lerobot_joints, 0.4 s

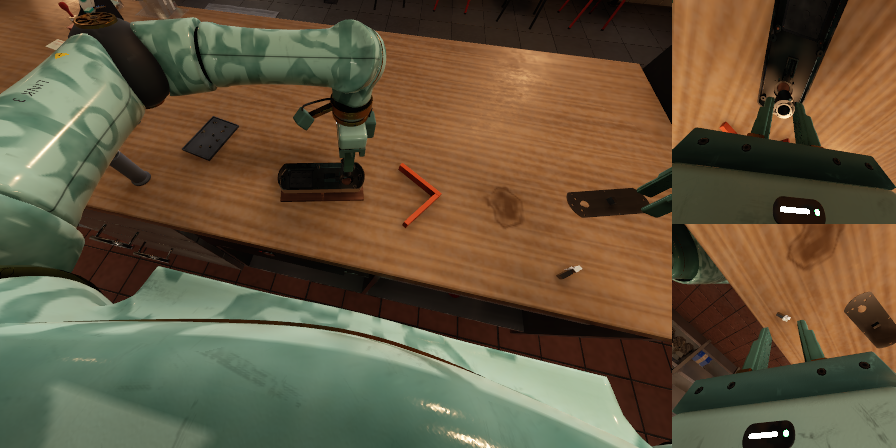R joints 78 71 -53 100 152 -148 -164, 444 -423 210, -15 5 -99, 94 -31 -16, 37. L joints 94 22 -91 96 116 -105 34, 496 64 108, 1 0 -100, 96 29 0, 27. Torso joints 255. Base. Camera 160 13 506, 40 9 -91, 23 -97 0
{"right_j1.pos": 77.7, "right_j2.pos": 70.6, "right_j3.pos": -52.6, "right_j4.pos": 99.5, "right_j5.pos": 151.5, "right_j6.pos": -147.5, "right_j7.pos": -163.9, "right_grip.pos": 34, "left_j1.pos": 94.1, "left_j2.pos": 22.4, "left_j3.pos": -90.9, "left_j4.pos": 96.3, "left_j5.pos": 115.9, "left_j6.pos": -105.1, "left_j7.pos": 34.2, "left_grip.pos": 25, "t1.pos": 254.7, "forward.pos": 0.0, "left.pos": 0.0, "turn_left.pos": 0.0}

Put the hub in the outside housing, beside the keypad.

{"right_j1.pos": 77.7, "right_j2.pos": 70.6, "right_j3.pos": -52.6, "right_j4.pos": 99.5, "right_j5.pos": 151.5, "right_j6.pos": -147.5, "right_j7.pos": -163.9, "right_grip.pos": 34, "left_j1.pos": 93.7, "left_j2.pos": 22.3, "left_j3.pos": -91.1, "left_j4.pos": 96.3, "left_j5.pos": 115.5, "left_j6.pos": -104.8, "left_j7.pos": 34.6, "left_grip.pos": 0, "t1.pos": 254.7, "forward.pos": 0.0, "left.pos": 0.0, "turn_left.pos": 0.0}
